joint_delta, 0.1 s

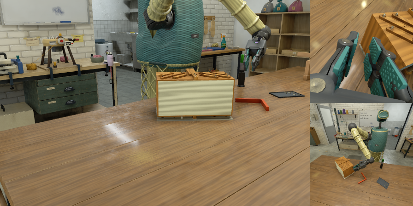R joints 121 16 37 103 74 90 144, 809 -230 207, 36 -78 -52, -91 -42 -1, 22. Torso joints 624. Base. Camera 1552 -1230 387, -79 54 -29, 56 83 -1

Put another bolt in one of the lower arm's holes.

R491505540507513451466500 B500500500
